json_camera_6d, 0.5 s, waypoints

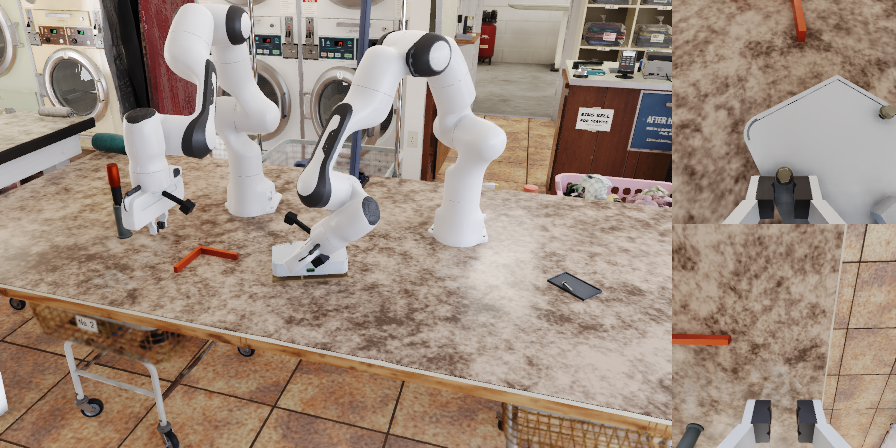R -439 6 1375, 0 90 44, -33 42 -85, 17. L -109 88 1495, -69 43 58, 42 -41 81, 12. Camera 808, 0 -90 -44
{"right": {"position": [-0.439, 0.006, 1.375], "rotation": [0.945, 0.142, -0.294, -0.327, 0.417, -0.848], "gripper": 0.017}, "left": {"position": [-0.109, 0.088, 1.495], "rotation": [-0.587, -0.804, -0.097, 0.421, -0.406, 0.811], "gripper": 0.012}}

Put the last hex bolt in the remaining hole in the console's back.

{"right": {"position": [-0.439, 0.006, 1.375], "rotation": [0.945, 0.142, -0.294, -0.327, 0.417, -0.848], "gripper": 0.017}, "left": {"position": [-0.085, 0.044, 1.460], "rotation": [-0.594, -0.797, -0.106, 0.413, -0.415, 0.811], "gripper": 0.012}}
